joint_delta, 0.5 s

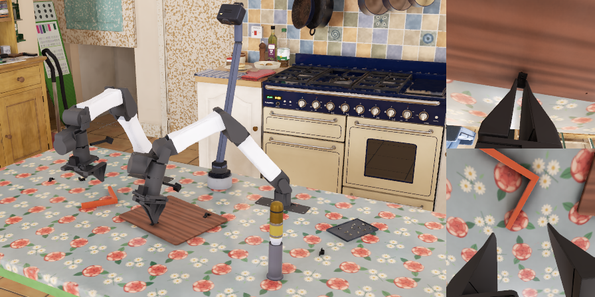R joints 1 30 68 87 90 0, 398 -294 880, -9 -1 -100, -2 100 -1, 75. L joints 41 40 71 50 99 25, 429 -8 789, 34 -9 -93, 25 97 0, 11. Camera 1764 1012 1600, -83 -47 -32, -49 87 -1

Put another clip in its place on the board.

L501500498500500506497
